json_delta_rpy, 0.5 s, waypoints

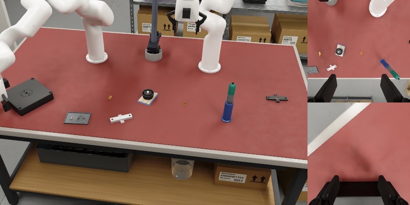R 584 -644 805, -1 0 -100, -58 -81 1, 80. L 340 194 1133, 0 0 -100, 0 100 0, 89. Camera 1718 254 1869, -76 -11 -64, -15 99 0

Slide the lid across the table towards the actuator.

{"right": {"position": {"x": -25.3, "y": 16.0, "z": -20.2}, "rotation": {"roll": 0.3, "pitch": -0.1, "yaw": -1.3}}, "left": {"position": {"x": 0.0, "y": -0.1, "z": 0.0}}}
